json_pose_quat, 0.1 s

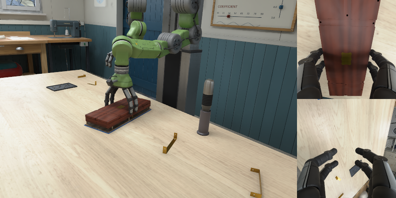R 355 -33 154, 58 -7 -81, 80 -10 59, 45, tips 18 -31 147, 18 30 147, -18 30 147, -18 -31 147. L 498 250 48, 1 0 -100, 31 -95 0, 113, tips 18 64 148, 18 -65 148, -18 -64 148, -18 64 148. Base. Camera 1061 1076 423, -62 -71 -32, -76 64 5
{"right": {"position": [0.355, -0.033, 0.154], "rotation": [0.231, 0.712, 0.630, 0.206], "gripper": 0.045, "thumb": [0.018, -0.031, 0.147], "index": [0.018, 0.030, 0.147], "middle": [-0.018, 0.030, 0.147], "ring": [-0.018, -0.031, 0.147]}, "left": {"position": [0.498, 0.250, 0.048], "rotation": [0.001, 0.987, 0.158, 0.006], "gripper": 0.113, "thumb": [0.018, 0.064, 0.148], "index": [0.018, -0.065, 0.148], "middle": [-0.018, -0.064, 0.148], "ring": [-0.018, 0.064, 0.148]}, "base": [0.000, 0.000, 0.000]}

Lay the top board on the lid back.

{"right": {"rotation": [0.231, 0.713, 0.629, 0.207], "gripper": 0.046, "index": [0.018, 0.031, 0.147], "middle": [-0.018, 0.031, 0.147]}, "left": {"position": [0.496, 0.250, 0.048], "gripper": 0.097, "thumb": [0.018, 0.054, 0.149], "index": [0.018, -0.050, 0.150], "middle": [-0.018, -0.047, 0.151], "ring": [-0.018, 0.047, 0.151]}}
